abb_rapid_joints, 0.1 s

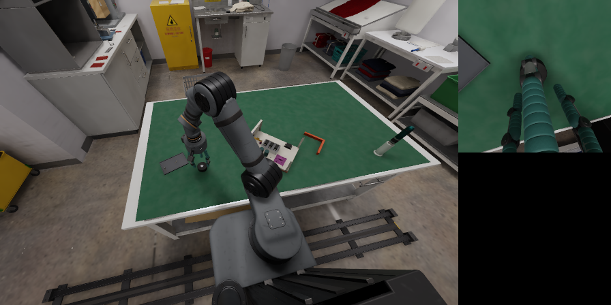R joints 0 -36 34 114 -10 38 4, 494 201 63, 0 0 -100, 38 -92 0, 70. Torso joints 700. Base. Camera 12 153 766, 58 -13 -80, -22 -98 0
MoveAbsJ [0.2,-36.4,33.8,113.7,-10.0,37.6,4.1], vmax, fine, tool0;
g_MoveTo 69.5;
Set_torso [700.2];
Set_base [0.0,0.0,0.0];

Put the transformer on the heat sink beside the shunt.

MoveAbsJ [0.1,-36.3,34.0,113.4,-10.2,37.9,3.8], vmax, fine, tool0;
